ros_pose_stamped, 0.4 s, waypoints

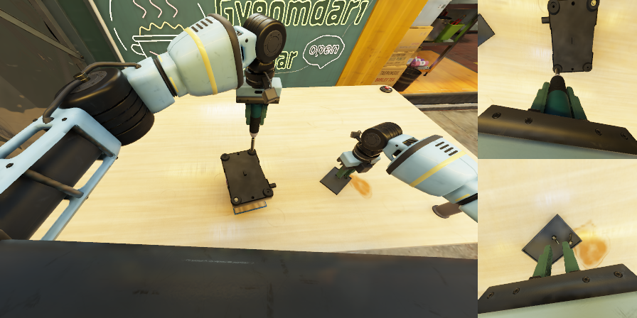R 521 -397 41, 1 -1 -100, 19 -98 1, 21. L 565 -32 260, 1 -1 -100, 0 100 -1, 31. Base. Camera 173 3 577, 60 2 -80, 4 -100 0
right_pose: {position: {x: 0.5207, y: -0.3966, z: 0.0411}, orientation: {x: 0.996, y: 0.093, z: 0.004, w: 0.004}}
right_gripper: {position: 0.0210}
left_pose: {position: {x: 0.5646, y: -0.0318, z: 0.2596}, orientation: {x: -0.001, y: 1.000, z: -0.003, w: 0.003}}
left_gripper: {position: 0.0314}
base: {forward: 0.0000, left: 0.0000, turn_left: 0.000}

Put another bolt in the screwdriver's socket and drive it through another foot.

right_pose: {position: {x: 0.5204, y: -0.3963, z: 0.0422}, orientation: {x: 0.996, y: 0.093, z: 0.004, w: 0.004}}
left_pose: {position: {x: 0.5650, y: -0.0317, z: 0.2577}, orientation: {x: 0.000, y: 1.000, z: -0.001, w: 0.001}}
left_gripper: {position: 0.0000}
base: {forward: 0.0000, left: 0.0001, turn_left: 0.000}
